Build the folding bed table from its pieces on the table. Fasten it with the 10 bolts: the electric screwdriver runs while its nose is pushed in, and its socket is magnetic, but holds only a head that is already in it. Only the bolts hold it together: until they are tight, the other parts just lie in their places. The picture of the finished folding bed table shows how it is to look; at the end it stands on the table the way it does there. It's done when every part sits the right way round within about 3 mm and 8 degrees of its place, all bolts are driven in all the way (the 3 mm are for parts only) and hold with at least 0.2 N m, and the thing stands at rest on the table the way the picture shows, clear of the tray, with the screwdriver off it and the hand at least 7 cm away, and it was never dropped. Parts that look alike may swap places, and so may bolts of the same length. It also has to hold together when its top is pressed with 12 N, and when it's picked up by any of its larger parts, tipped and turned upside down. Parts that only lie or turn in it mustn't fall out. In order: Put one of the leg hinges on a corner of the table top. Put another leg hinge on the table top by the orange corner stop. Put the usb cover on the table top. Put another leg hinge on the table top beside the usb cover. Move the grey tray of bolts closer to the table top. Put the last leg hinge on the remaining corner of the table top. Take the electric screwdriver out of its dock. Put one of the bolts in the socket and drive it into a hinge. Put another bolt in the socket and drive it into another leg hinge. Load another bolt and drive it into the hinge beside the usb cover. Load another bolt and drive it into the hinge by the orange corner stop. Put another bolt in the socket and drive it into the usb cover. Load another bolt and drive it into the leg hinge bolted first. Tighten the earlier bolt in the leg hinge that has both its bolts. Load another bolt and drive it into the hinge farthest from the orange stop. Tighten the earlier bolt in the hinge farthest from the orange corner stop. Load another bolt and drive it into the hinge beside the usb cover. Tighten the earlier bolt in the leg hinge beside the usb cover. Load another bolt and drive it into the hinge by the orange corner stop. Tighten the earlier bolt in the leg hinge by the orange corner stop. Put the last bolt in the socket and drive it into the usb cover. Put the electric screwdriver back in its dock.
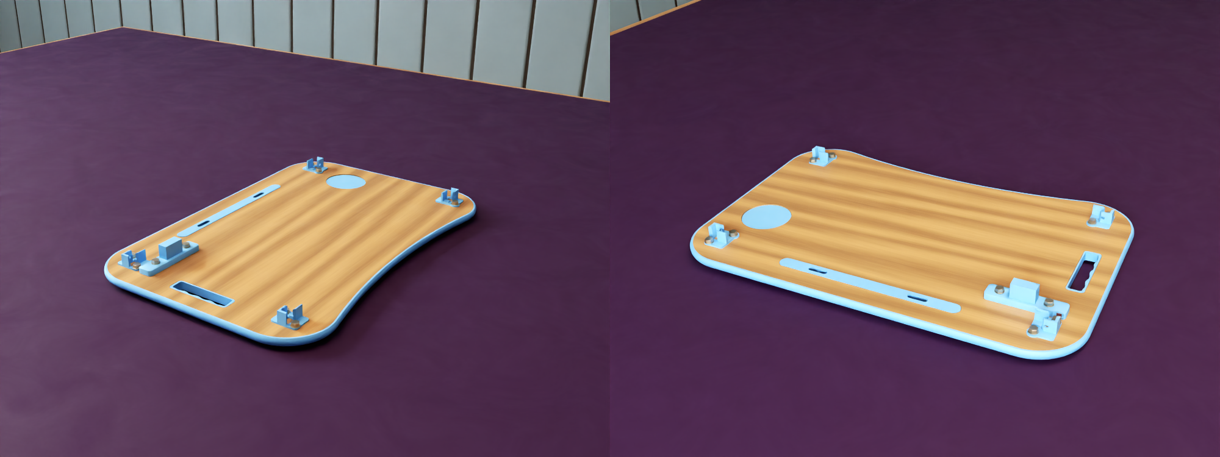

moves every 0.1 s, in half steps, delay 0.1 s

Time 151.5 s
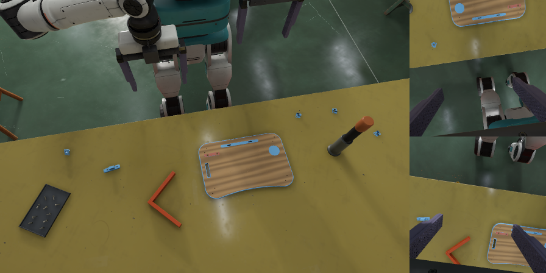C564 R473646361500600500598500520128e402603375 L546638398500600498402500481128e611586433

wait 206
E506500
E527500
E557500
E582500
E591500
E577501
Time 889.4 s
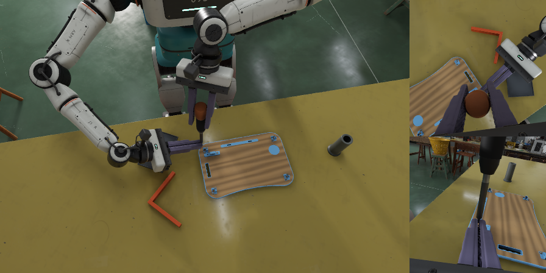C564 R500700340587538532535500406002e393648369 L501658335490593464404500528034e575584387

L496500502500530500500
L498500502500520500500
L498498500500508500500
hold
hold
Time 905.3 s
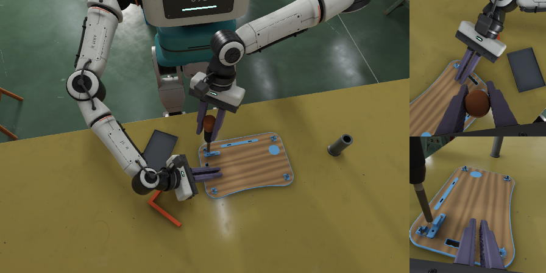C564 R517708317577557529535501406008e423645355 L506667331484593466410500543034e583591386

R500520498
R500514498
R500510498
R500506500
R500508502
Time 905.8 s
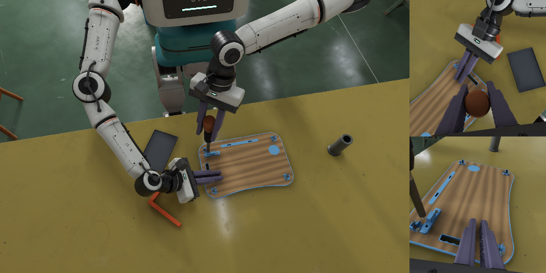C564 R518712316577558528534500406008e426647355 L506667331484593466410500543034e583591386

hold
hold
hold
hold
hold
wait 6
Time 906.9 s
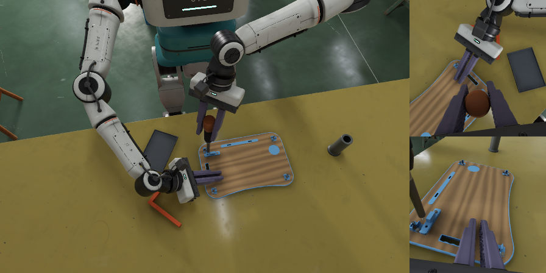C564 R518712316577558528534500406008e427647356 L506667331484593466410500543034e583591386

hold
hold
hold
hold
hold
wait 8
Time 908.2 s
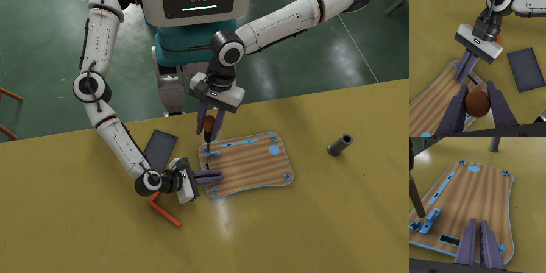C564 R518712316577558528534500406008e426647356 L506667331484593466410500543034e583591386

hold
hold
hold
hold
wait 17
L500504500
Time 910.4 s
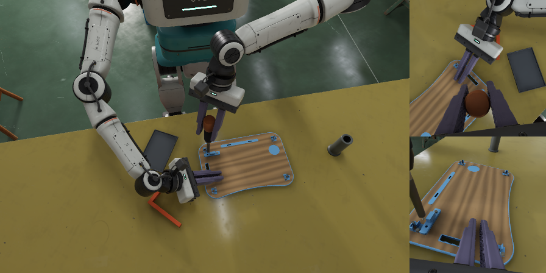C564 R518712316577558528534500406008e426647356 L506667331484593466410500543034e583591386

L498512498
L498516498
L498514500
L500510500
L500506500
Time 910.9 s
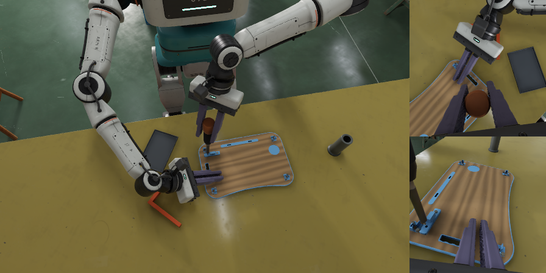C564 R518712316577558528534500406008e426647356 L506670331484593466410500543034e582593385

L500504500
L500502500
L500502500
hold
hold
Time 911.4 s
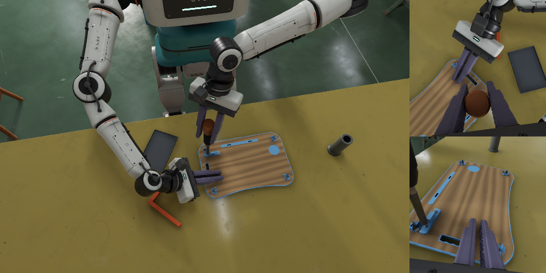C564 R518712316577558528534500406008e426647356 L506671331484593466410500543034e582593385

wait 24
L500500498
L500502498
L502504500
L502504500
hold
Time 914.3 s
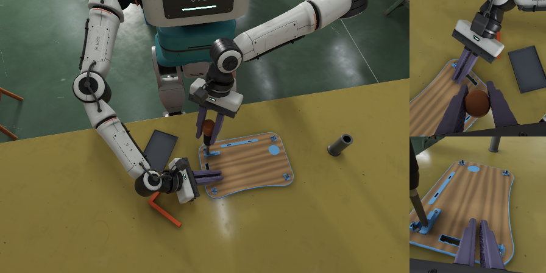C564 R518712316577558528534500406008e426647356 L506672331484593466410500543034e582594385

L500504500
L500504500
L500504500
hold
hold
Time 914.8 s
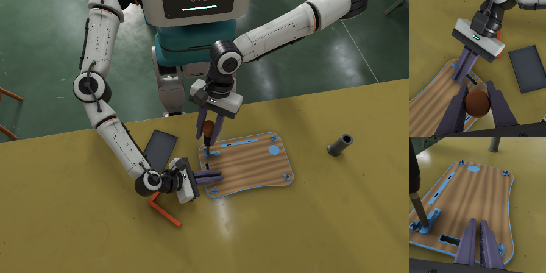C564 R518712316577558528534500406008e426647356 L506673331484593466410500543034e582594384

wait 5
L500504500
L500506500
L500510498
hold
L500510500
hold
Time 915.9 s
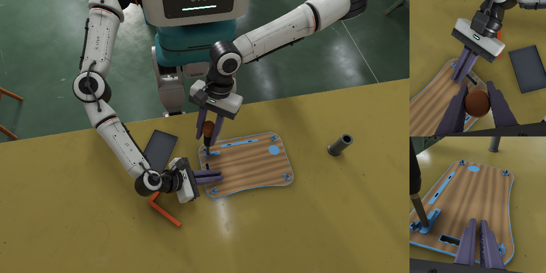C564 R518712316577558528534500406008e427647356 L506674331484593466410500543034e582595384

hold
L500508498
hold
hold
L500510500
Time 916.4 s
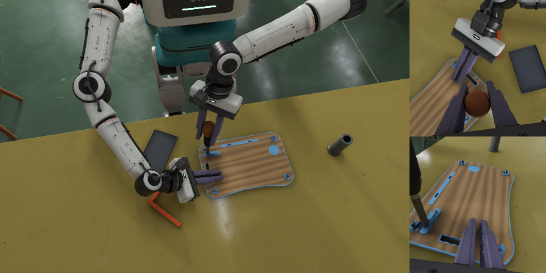C564 R518712316577558528534500406008e427647356 L506674331484593466410500543034e582595384

hold
hold
hold
hold
hold
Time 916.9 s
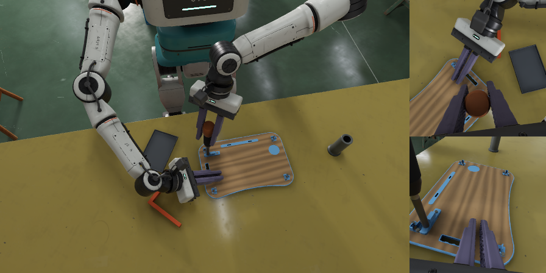C564 R518712316577558528534500406008e427647356 L506674331484593466410500543034e582595384

hold
L500510500
hold
hold
hold
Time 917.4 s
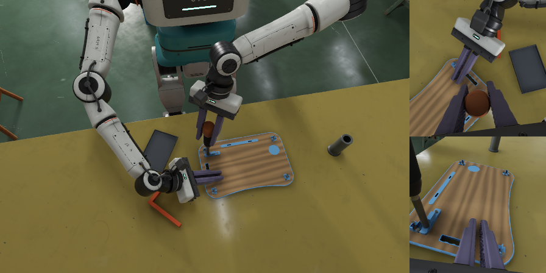C564 R518712316577558528534500406008e427647356 L506674331484593466410500543034e582595384

hold
L500510498
hold
hold
L500508500
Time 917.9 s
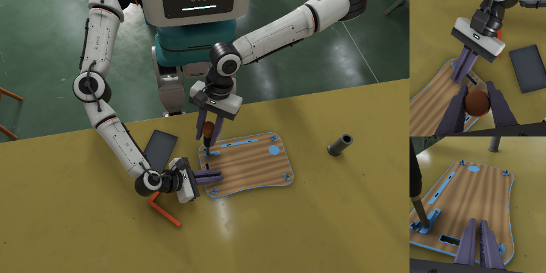C564 R518712316577558528534500406008e427647356 L506675331484593466410500543034e582595384

hold
hold
hold
L500510500
hold
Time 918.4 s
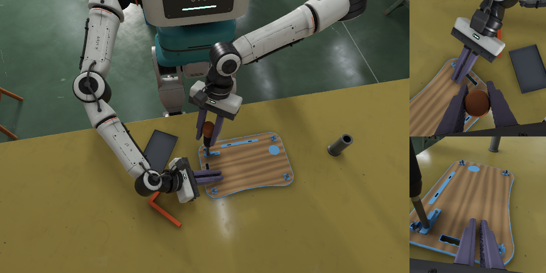C564 R518712316577558528534500406008e427647356 L506675331484593466410500543034e582595384

hold
hold
L500510500500502500500
L500510500
hold
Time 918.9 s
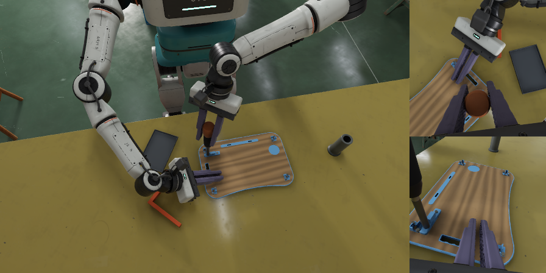C564 R518712316577558528534500406008e427647356 L506675331484593466410500543034e582595384

hold
hold
hold
hold
hold
L500506500
L500500500
L500498500
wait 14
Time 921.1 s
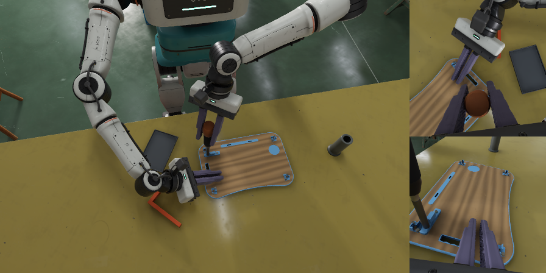C564 R518712316577558528534500406008e426647356 L506674331484593466410501543034e582595384

hold
hold
hold
hold
hold
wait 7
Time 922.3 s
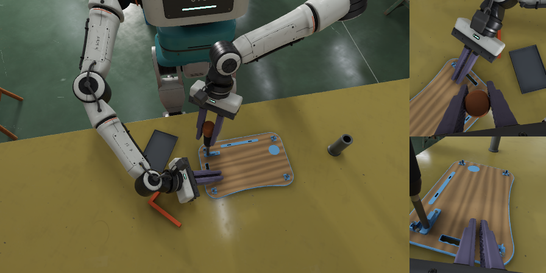C564 R518712316577558528534500406008e427647356 L506674331484593466410501543034e582595384

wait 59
L500502498
L500500498
L500494498
L500488500
L500476500
L500466500
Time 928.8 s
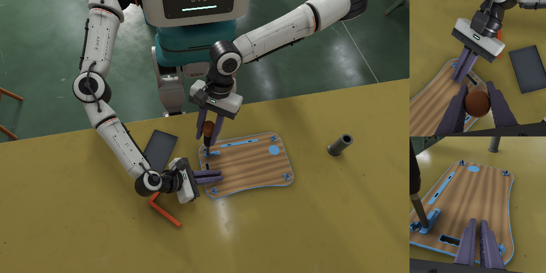C564 R518712316577558528534500406008e426647356 L506673331484593466410500543034e582595384

L504462498
L512460498500498500500e507478514
R498504502 L530460501500494500500
R498500502 L550466504502490500500
R500488500 L572472503502486500500
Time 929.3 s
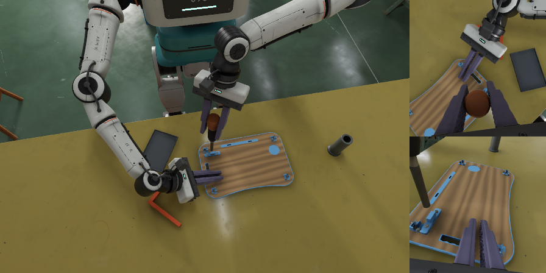C564 R518712316577558528534500406008e426647356 L510663331485593465408500540034e585590387

R498472500500500500540 L586478503502484500500
R488458498500500500540 L596484506502482498500
R476448495500500500540 L598488508502482498500e556498546
R460446492500500500540 L600488508502480498500
R444444492500500500522 L598486508502480500500
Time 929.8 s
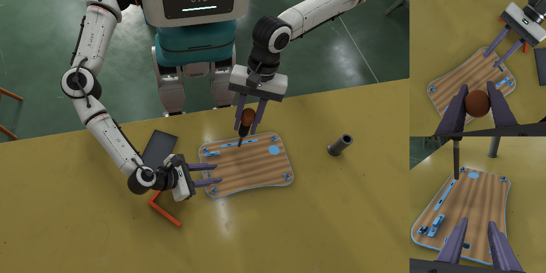C564 R514702315576558528534500406048e421642355 L535658332491593465403500525034e600589398

R434444489 L596486506500482500500
R430444487 L596486506500482498500e542506548
R434446489 L598486508502480498500
R442454492 L598484508502480498500
R456466494 L598486508500482498500
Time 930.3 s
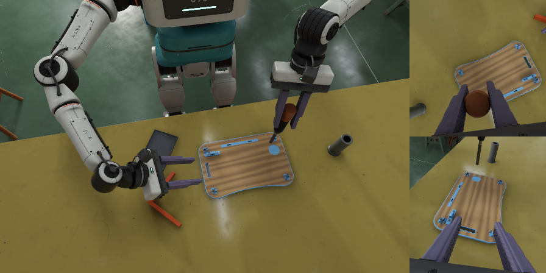C564 R496687312576558527534500406060e408634357 L562655334498594465400500507034e613592411

R470478495 L598486506500482500500e530512547
R484488497 L598484506500482500500
L596486508500480498500
L596486508498480498500
R500500500 L598486508498482500500
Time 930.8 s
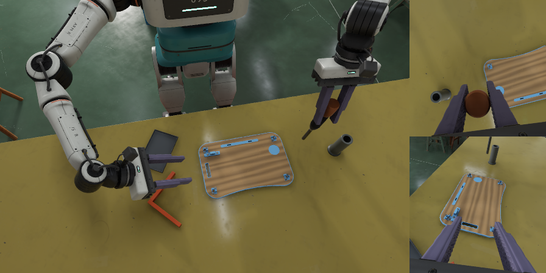C564 R491683311576558528534500406060e404632358 L589651336504593465401500489034e621596424

R500500500 L598486508498482500500e515510535
L596484508498480498500
L590484505498482498500
L586490505498484500500
L570498505498486500500
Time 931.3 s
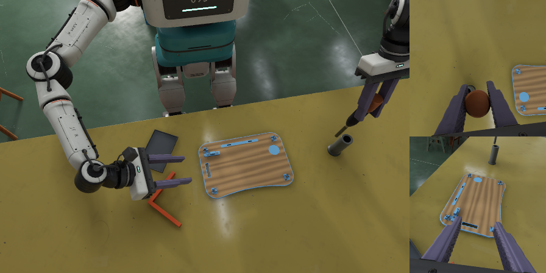C564 R491683311576558528534500406060e404632358 L615648338510593464404500473034e626600432

L548504502500490498500
L526506501500494498500
L512508500
hold
L498502500
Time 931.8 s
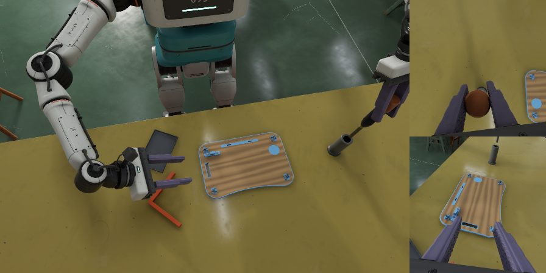C564 R491683311576558528534500406060e404632358 L625650339513593464406500466034e627603435

hold
hold
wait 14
L500500502
L502506502
L502516502
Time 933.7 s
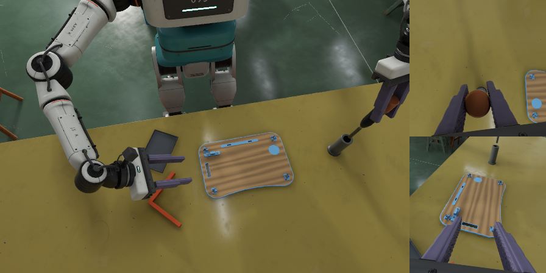C564 R491683311576558528534500406060e404632358 L625650339513593464406500466034e627603435

L500532502
L500546502
L500554500e504510506
L500554500
L498552502
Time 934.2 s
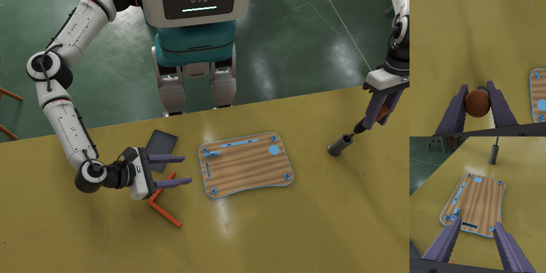C564 R491683311576558528534500406060e404632358 L625662339513593464406500466034e628606436

L498550502
L498540500
L500532500
L500524502
L500518502
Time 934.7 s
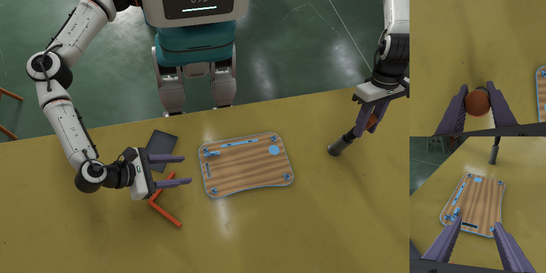C564 R491683311576558528534500406060e404632358 L625674339513593464406500466034e629610436

L500510500
L500508500
L500504502
L500502502
hold
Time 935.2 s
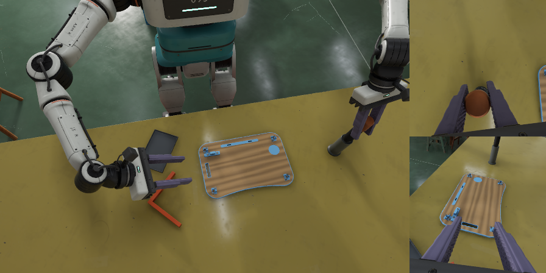C564 R491683311576558528534500406060e404632358 L625677339513592464406500466034e629611436

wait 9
L500500500502500500536
hold
hold
L500500502500500500500
hold
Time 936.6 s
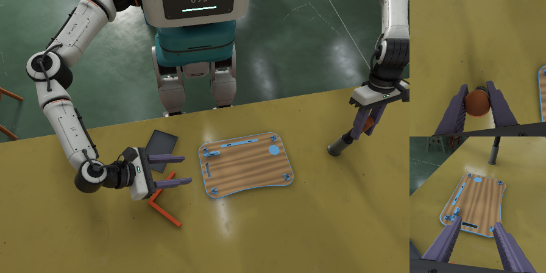C564 R491683311576558528534500406060e404632358 L625677339513593464406500466034e629611436

hold
hold
hold
hold
L498494504
L496486508
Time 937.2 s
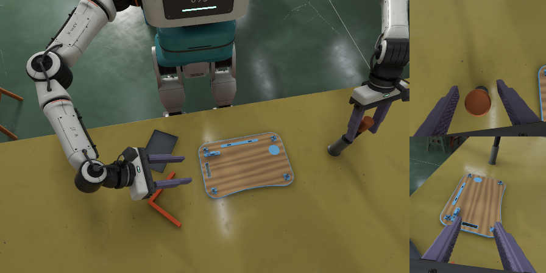C564 R491683311576558528534500406060e404632358 L625677339513593465406500466070e629611436

L493472516
L491460526
L489448532
L489444536
L489446534
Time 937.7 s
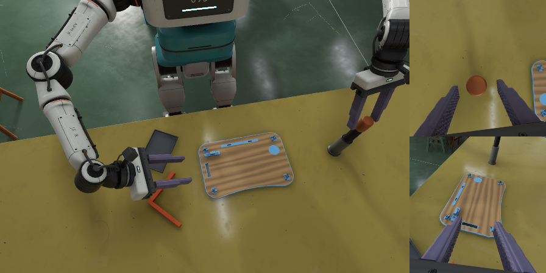C564 R491683311576558528534500406060e404632358 L622666346513592464406500466070e630611441

L489452528
L491466522
L495480514e500492508
L500490506
hold
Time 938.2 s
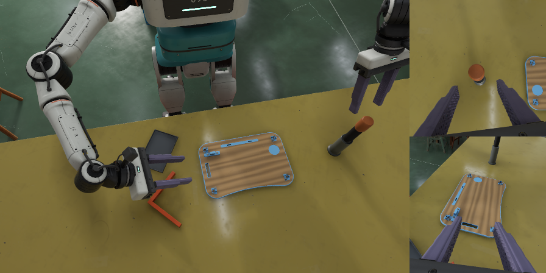C564 R491683311576558528534500406060e404632358 L620657352513592464406500466070e630611446

hold
hold
hold
hold
hold
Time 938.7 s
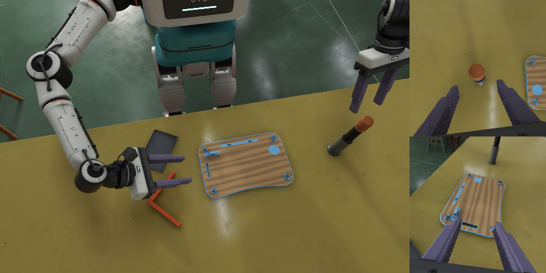C564 R491683311576558528534500406060e404632358 L620656352513593464406500466070e630610446

hold
hold
hold
hold
hold
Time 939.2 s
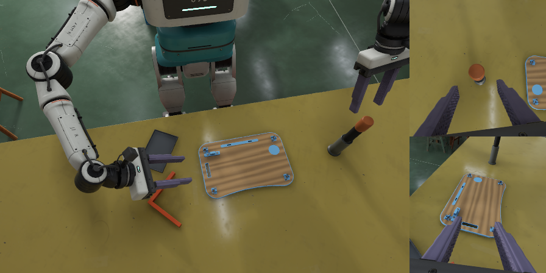C564 R491683311576558528534500406060e404632358 L620657352513593464406500466070e630610446

done
